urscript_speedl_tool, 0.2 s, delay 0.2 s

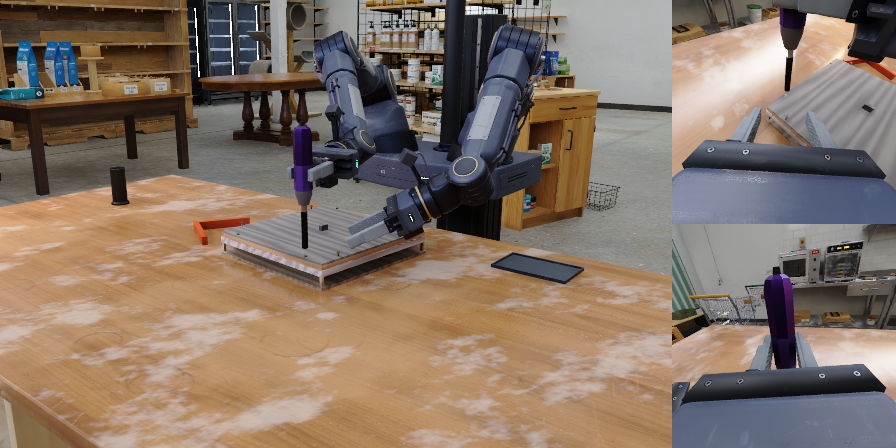R -58 226 1117, -42 4 -91, -91 -1 42, 30. L 33 337 1115, -89 45 5, 5 0 100, 64. Base. Camera 431, 0 27 96, 100 0 0

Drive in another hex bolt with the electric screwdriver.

speedl(in_tool([-0.031, -0.009, 0.007, 0.00, 0.00, 0.00]), a=5) # right
rq_move(255) # right
speedl(in_tool([0.000, 0.000, 0.000, 0.00, 0.00, 0.00]), a=5) # left
rq_move(106) # left
set_base([0.000, 0.000, 0.00])
